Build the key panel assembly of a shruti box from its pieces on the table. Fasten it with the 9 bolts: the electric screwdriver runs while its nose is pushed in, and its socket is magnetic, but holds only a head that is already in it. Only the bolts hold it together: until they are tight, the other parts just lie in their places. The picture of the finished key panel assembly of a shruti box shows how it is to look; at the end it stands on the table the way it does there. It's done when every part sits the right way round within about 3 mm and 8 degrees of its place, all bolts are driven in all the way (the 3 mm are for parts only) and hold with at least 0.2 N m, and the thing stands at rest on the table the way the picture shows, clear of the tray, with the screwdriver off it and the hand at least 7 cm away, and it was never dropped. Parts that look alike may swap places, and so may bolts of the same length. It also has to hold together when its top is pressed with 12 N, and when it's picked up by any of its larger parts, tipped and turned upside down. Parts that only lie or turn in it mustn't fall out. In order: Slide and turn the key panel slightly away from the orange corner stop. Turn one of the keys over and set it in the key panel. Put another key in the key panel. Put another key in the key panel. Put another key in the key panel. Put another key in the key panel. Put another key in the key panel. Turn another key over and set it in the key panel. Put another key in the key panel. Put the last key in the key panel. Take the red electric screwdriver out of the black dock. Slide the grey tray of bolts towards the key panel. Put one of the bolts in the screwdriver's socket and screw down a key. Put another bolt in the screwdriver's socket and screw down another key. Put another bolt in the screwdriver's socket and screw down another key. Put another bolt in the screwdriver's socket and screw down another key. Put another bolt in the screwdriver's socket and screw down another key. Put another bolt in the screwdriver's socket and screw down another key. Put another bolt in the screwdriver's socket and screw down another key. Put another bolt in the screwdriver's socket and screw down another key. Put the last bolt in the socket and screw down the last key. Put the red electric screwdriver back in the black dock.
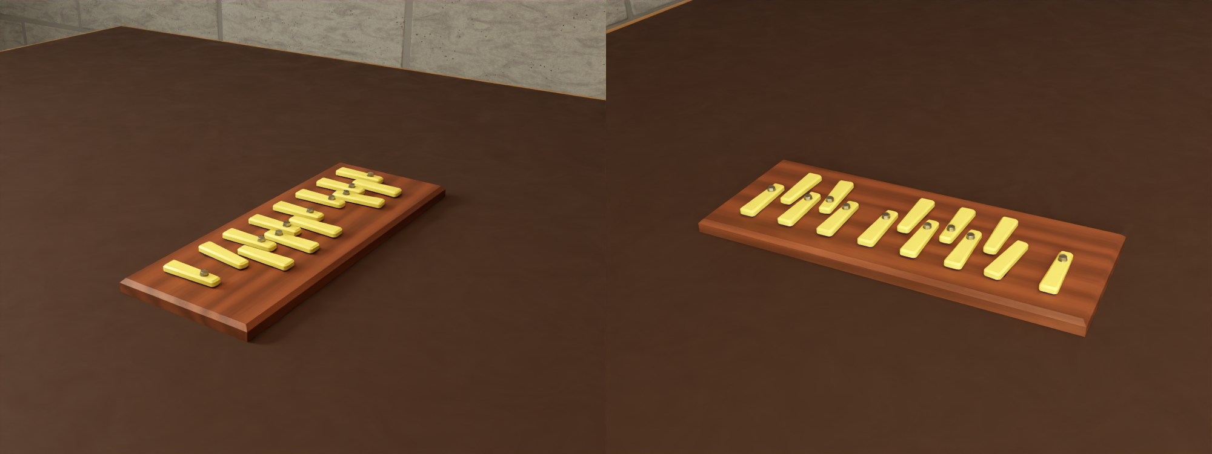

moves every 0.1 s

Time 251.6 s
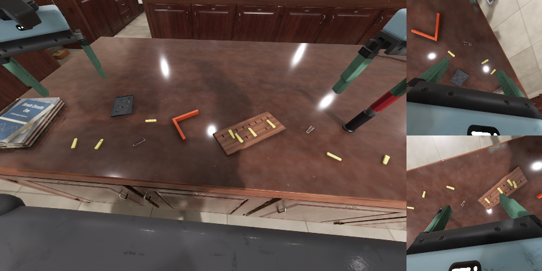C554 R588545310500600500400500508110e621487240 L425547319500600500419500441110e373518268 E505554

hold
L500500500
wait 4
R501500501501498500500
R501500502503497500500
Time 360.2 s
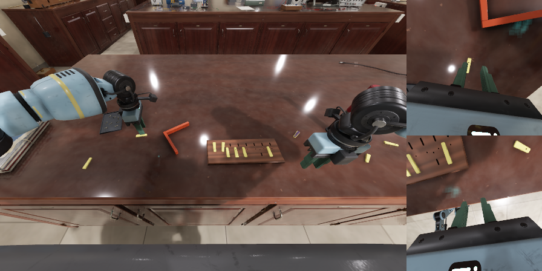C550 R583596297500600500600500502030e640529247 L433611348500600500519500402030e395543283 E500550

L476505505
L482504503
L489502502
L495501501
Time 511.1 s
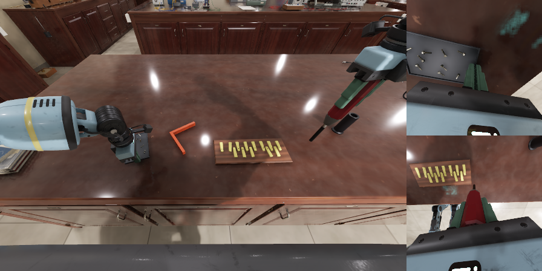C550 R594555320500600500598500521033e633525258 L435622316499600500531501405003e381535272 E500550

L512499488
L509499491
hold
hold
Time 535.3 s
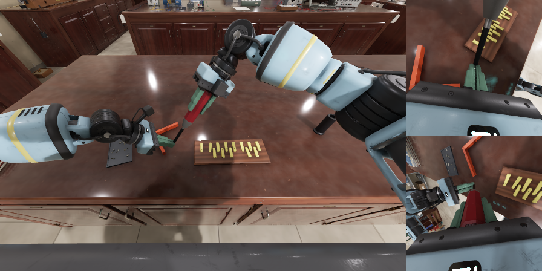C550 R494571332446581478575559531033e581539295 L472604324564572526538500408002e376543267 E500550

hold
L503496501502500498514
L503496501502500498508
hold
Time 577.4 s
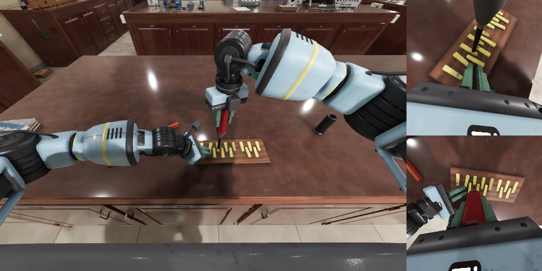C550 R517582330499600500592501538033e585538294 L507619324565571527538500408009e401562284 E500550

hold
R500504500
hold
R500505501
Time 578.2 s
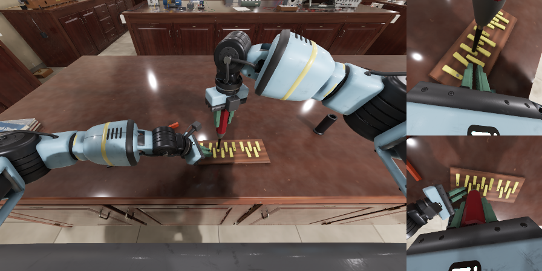C550 R517583330500600500592501538033e584538294 L507619324565571527538500408009e401562284 E500550

hold
hold
hold
R500505500
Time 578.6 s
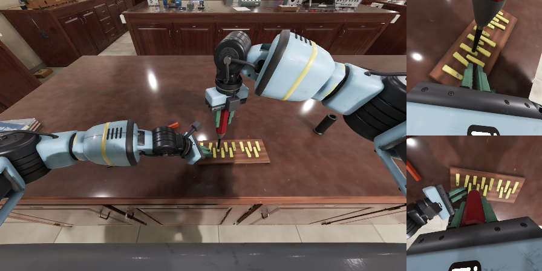C550 R517583330500600500592501538033e584538294 L507619324565571527538500408009e401562284 E500550

hold
hold
hold
R501505501
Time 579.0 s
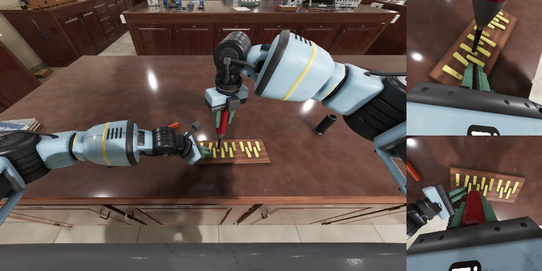C550 R517583330500600500592500538033e584538294 L507619324565571527538500408009e401562284 E500550

hold
R500505500
R500505500
hold
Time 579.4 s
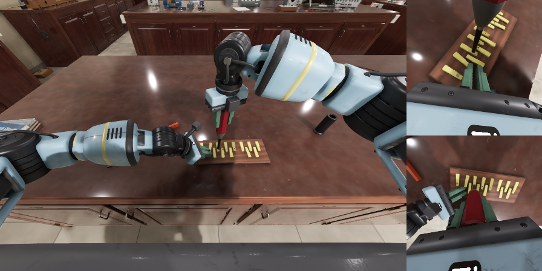C550 R517583330500600500592501538033e584538294 L507619324565571527538500408009e401562284 E500550

hold
hold
hold
hold
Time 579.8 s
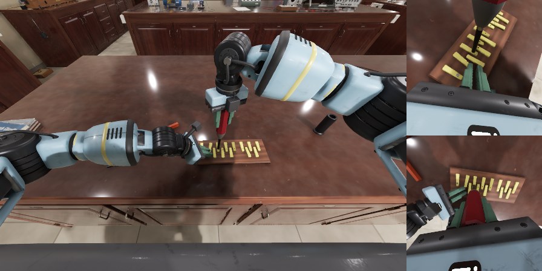C550 R517583330500600500592501538033e584538294 L507619324565571527538500408009e401562284 E500550

hold
hold
Re498519500
hold
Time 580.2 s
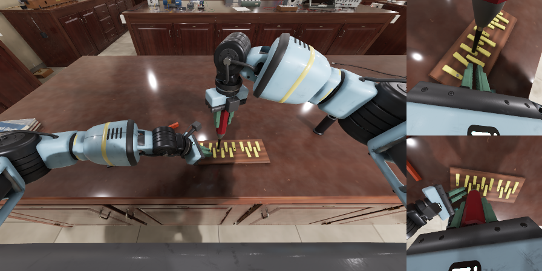C550 R517583330500600500592500538033e584541294 L507619324565571527538500408009e401562284 E500550

hold
R501505501
hold
R500505500
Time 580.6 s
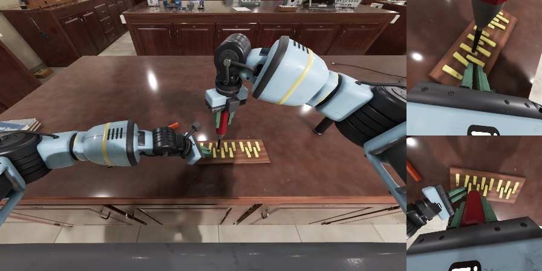C550 R517584330499600499592501538033e584543294 L507620324565571527538500408009e401562284 E500550

R500505500
hold
hold
hold
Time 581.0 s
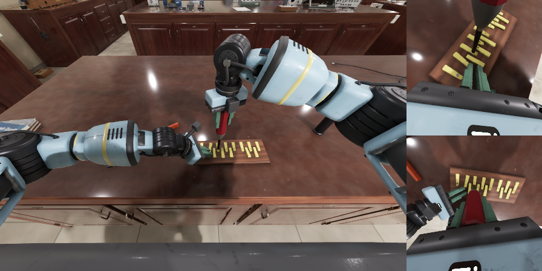C550 R517584330500600500592500538033e584543294 L507620324565571527538500408009e401562284 E500550

hold
R500505500
hold
hold
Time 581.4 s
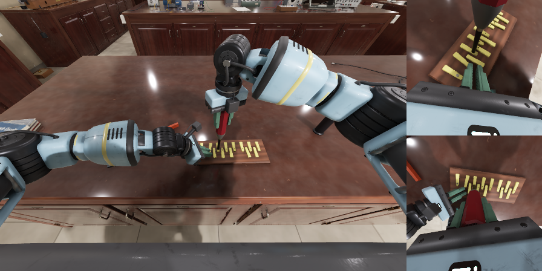C550 R517584330500600500592500538033e584543294 L507620324565571527538500408009e401562284 E500550

R501505501
hold
hold
R500505500
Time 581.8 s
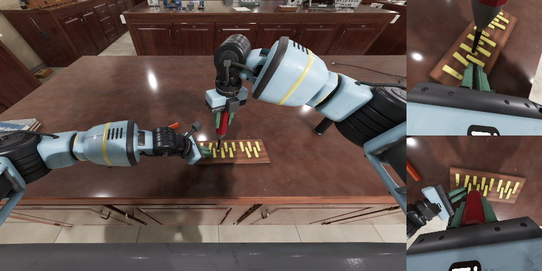C550 R517584330499600499592501538033e584543294 L507620324565571527538500408009e401562284 E500550

hold
hold
hold
hold
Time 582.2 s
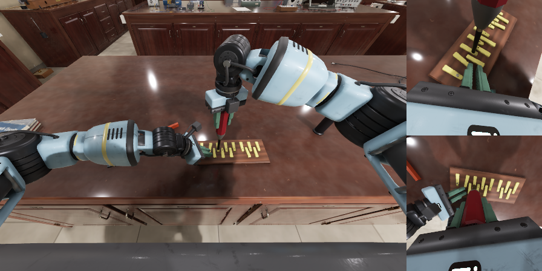C550 R517584330500600500592500539033e584543294 L507620324565571527538500408009e401562284 E500550

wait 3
R500506501
hold
hold
R501506500e501511500
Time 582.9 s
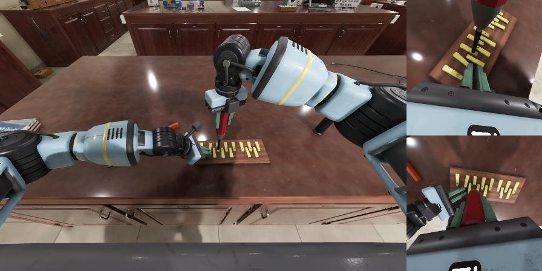C550 R517584330500600499592500538033e584543295 L507620324565571527538500408009e401562284 E500550

hold
hold
hold
hold
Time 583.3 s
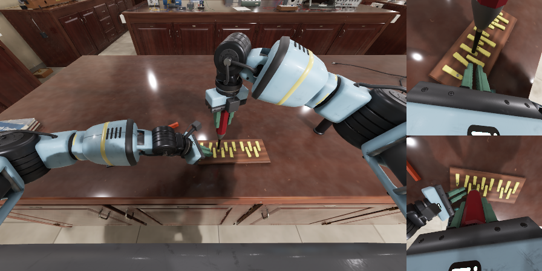C550 R517583330500600500592501538033e584544294 L507619324565571527538500408009e401562284 E500550

hold
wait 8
L500501500500500500491
R500505501 L499503500
R500504501e502497499 L498506499
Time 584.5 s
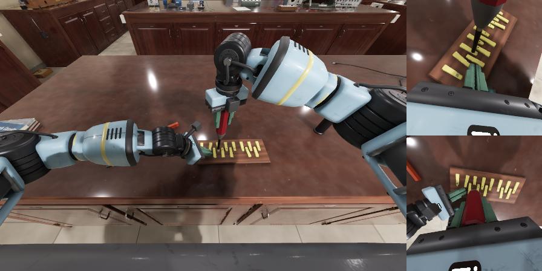C550 R517583330500600500592501538033e583544294 L507619324565571527538501408000e401562284 E500550

R500503500 L498507500
R501502500e503493499 L499505500
R500501500
R500499501
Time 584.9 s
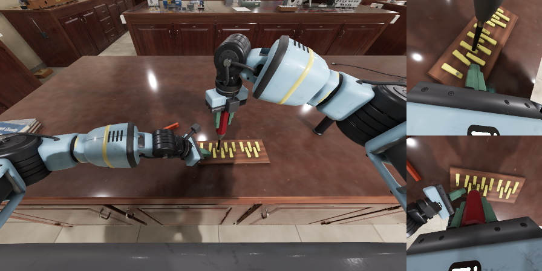C550 R517584330500600500592501538033e584542295 L507621324565570528538501408000e401563283 E500550

R500498501
R500495501
R500492500
R500489500
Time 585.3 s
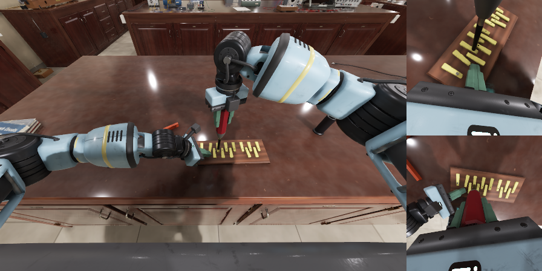C550 R517582330500600499592501538033e584541294 L507621324566570528538500408000e400563283 E500550

R500493500 L500497501
L499490501500501501500
R500498500 L489485503504506505500
L476486504508512510514
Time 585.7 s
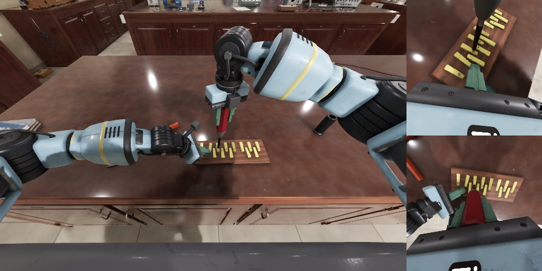C550 R517580330499600500592501538033e584541294 L505618324564572527535504406000e399560283 E500550

R498493500500500501500 L466491506511517514512
R496489500499500503500 L459496507512521517500
R486487501496500510500 L456498508512524518500
R475489503493500518500 L455499509511526518500
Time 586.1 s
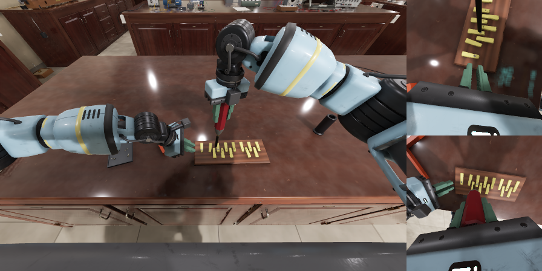C550 R514577330492600497592508538033e583540295 L488615327553582522503525403012e393548282 E500550

R467493503491500523500 L455500509510527518500
R465495503490500525500 L456500509510527517500
R469495503491500522500 L456499510509528516500e491487494
R475495503492500519500 L455499509507529516500
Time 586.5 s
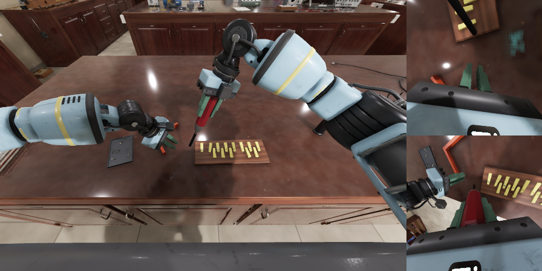C550 R500575332460590483583543534033e580547295 L469615331539591516458533416012e388543279 E500550

R480495502494500515500 L454499509506529516500
R486497501496501511500 L454500508505529516500
R492497501 L454498509504530515500
R498498500499500502500 L454498508502530514500
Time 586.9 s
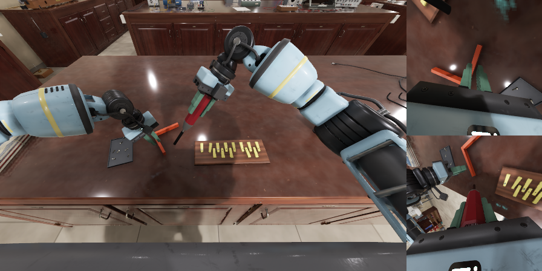C550 R494574332446581478575559531033e578552295 L449614335523597509420524446012e385540276 E500550

L455499508501529513500
L457500508500528512500e499494499
L459502508499526511500
L460503508499523510500
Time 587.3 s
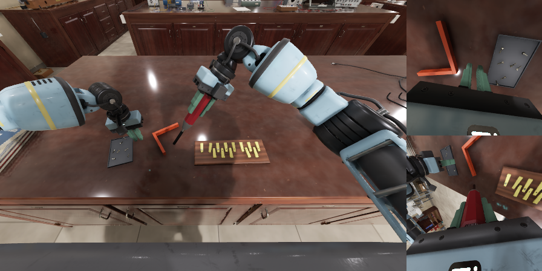C550 R494573332445581478575559530033e578552295 L430614338508600503402508483012e384538276 E500550

L463505507499518507500
L466506506498513505500
L472509505499508503500
L477510505
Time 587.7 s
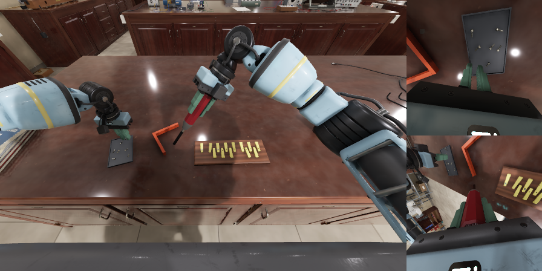C550 R494573332446581478575559530033e578552295 L415617341501600500400501504012e383540275 E500550

L481509504
L485507503500500501500
L489506503
L492504502
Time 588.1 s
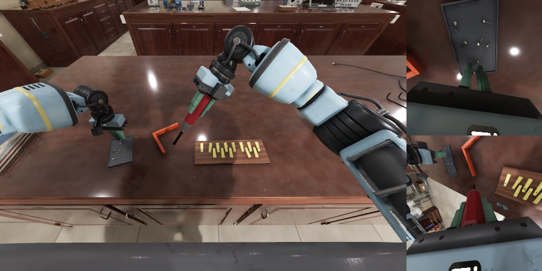C550 R494573332446581478575559530033e578552295 L408621342500600500400500505012e382542274 E500550

L495502501
hold
hold
hold
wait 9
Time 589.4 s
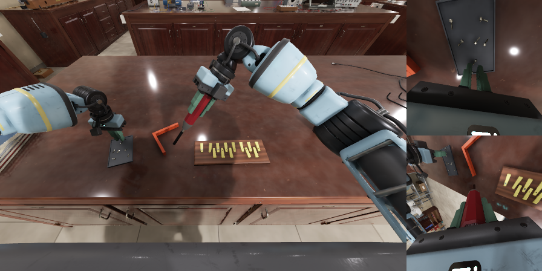C550 R494573332446581477575559530033e578552295 L407621343500600500400500505012e382542274 E500550

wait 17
L501502500
L501505500
L501506500
L501505500
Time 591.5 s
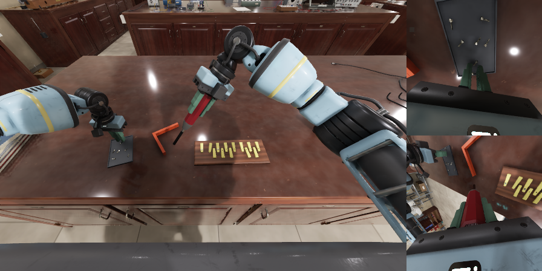C550 R494573332446581477575559530033e578552295 L407623343500600500400500505012e382543274 E500550

L500505500
L500504500
L500504500
L500504500
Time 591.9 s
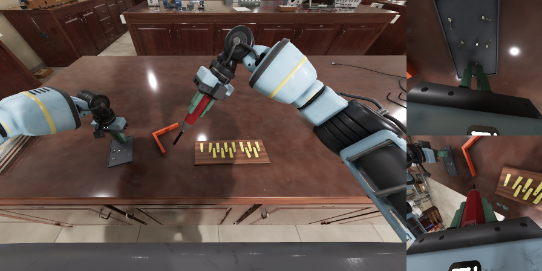C550 R494573332446581477575559530033e578552295 L408625343500600500400500505012e383544275 E500550

L499504499
L500503499
L500500500
hold
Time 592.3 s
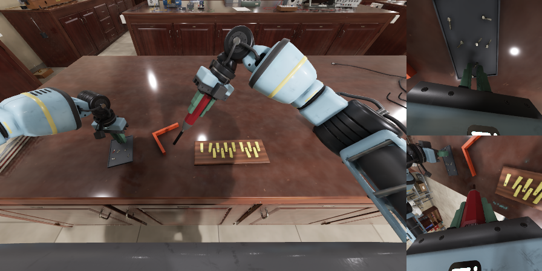C550 R494574332446581477575559530033e578552295 L408625343500600500400500505012e383545275 E500550

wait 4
L500500499
hold
L500500500500500500488
hold
hold
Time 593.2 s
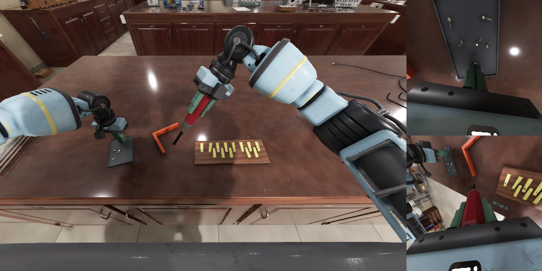C550 R494573332446581477575559530033e578552295 L408625343500600500400500505002e383545275 E500550

hold
hold
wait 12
L500499499
L500492499
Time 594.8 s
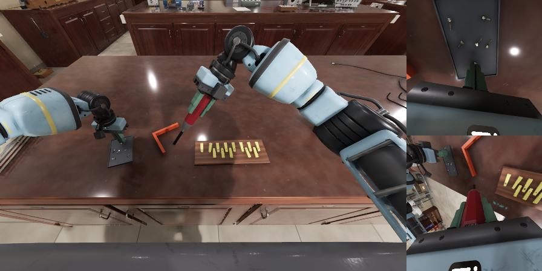C550 R494573332446581477575559530033e578552295 L408625343500600500400500505002e383544275 E500550

L501485499500499499500
L507481498501493497500
L516481495502485494500
L524487492502478491500
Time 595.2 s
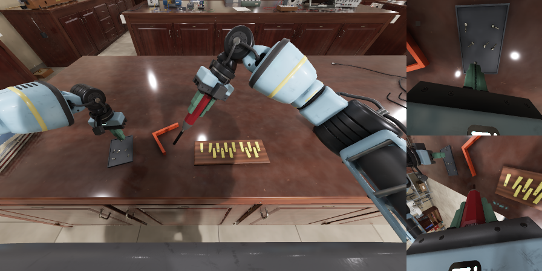C550 R494573332445581477575559530033e578552295 L412617341506600502401506489002e380542272 E500550

L528493490501473489500
L530497489500471488500
L531498489499470487500
L532498489498470486500e492500492
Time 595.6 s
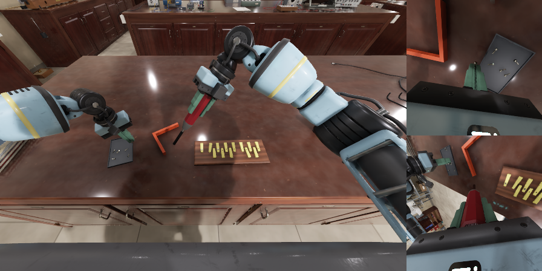C550 R494573332445581477575559530033e578552295 L425616337521597508417522449002e376542268 E500550

L532498489497471486500
L531498488496471486500
L531497489495471485500
L530499488494472484500
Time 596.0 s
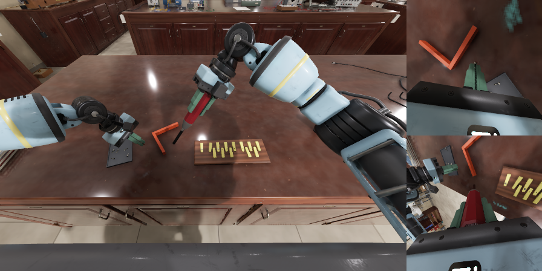C550 R494572332445581478575559531033e578551295 L439614332537592515453532418002e374542265 E500550

L530499489493473484500
L529499489492475484500
L527498490492477485500e498502497
L525498490491479486500
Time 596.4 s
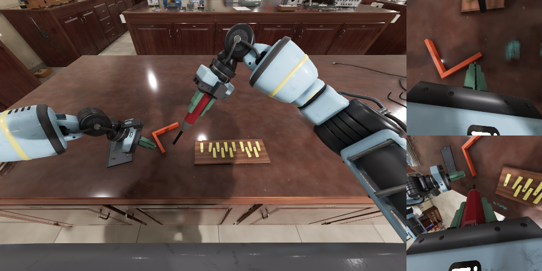C550 R494573332446581477575559531033e578551295 L451614327550584521493528404002e372544263 E500550

L524497491491480486500
L522498492491482487500
L520497493492484488500
L519498493492487489500
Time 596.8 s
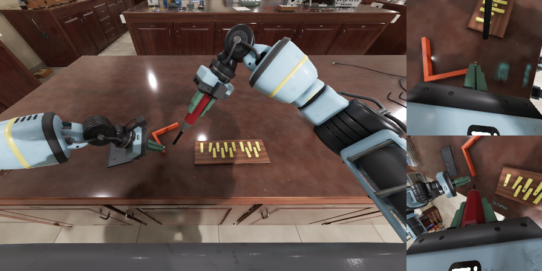C550 R494573332446581477575559530033e578551295 L461613324559576525522514404002e372546263 E500550

L517497494493488490500
L516496495494490492500
L514495496495492493500
L512493498496495495500
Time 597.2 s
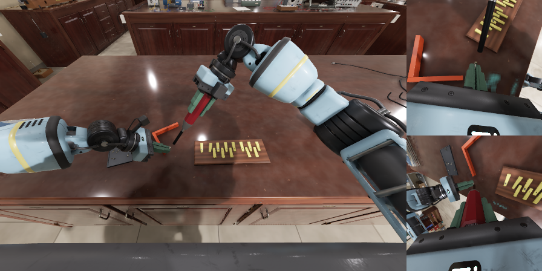C550 R494573332446581477575559530033e578551295 L467611322565571527537502407002e373547264 E500550

L510492501498497497500
L507492502
L504494501
L502496500
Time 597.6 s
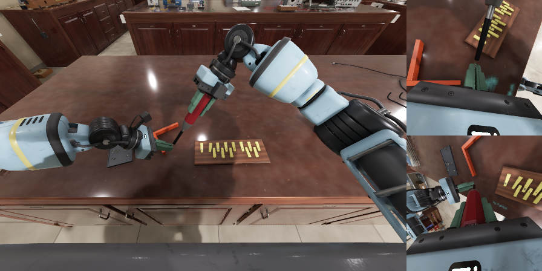C550 R494573332446581477575559530033e578551295 L470608323565571527538501408002e374547265 E500550

hold
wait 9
L500499500
L502497501
L504495501
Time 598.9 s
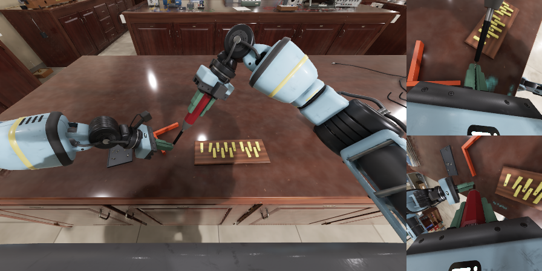C550 R494573332446581477575559530033e578551295 L470607323565571527538501408002e374547265 E500550

L505495502
L505494502
L505493502
L506492502500500499500
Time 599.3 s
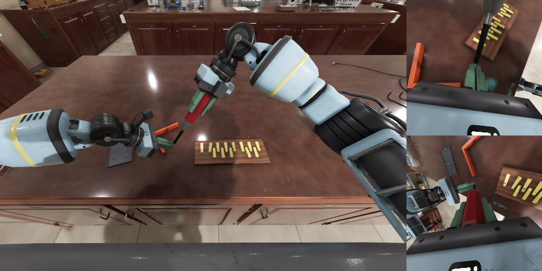C550 R494572332446581478575559531033e578551295 L471606323565571527538500408002e375546266 E500550

L506493502
hold
L503495501
L504494501
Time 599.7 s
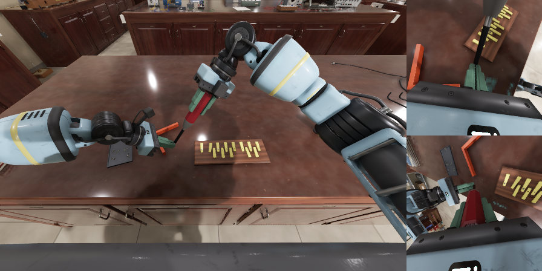C550 R494572333446581478575559531033e578551295 L472605324564572527538500408001e375545267 E500550

hold
L504494502
L504494502
hold
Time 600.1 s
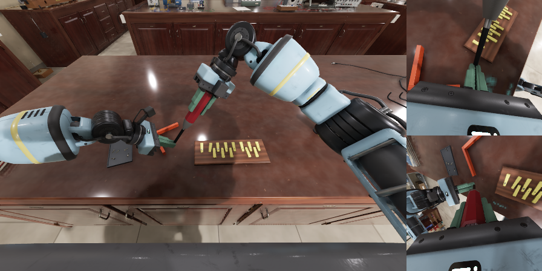C550 R494572332446581478575559531033e578551295 L473605324564572526538500408002e376545268 E500550

L504494501
hold
hold
hold
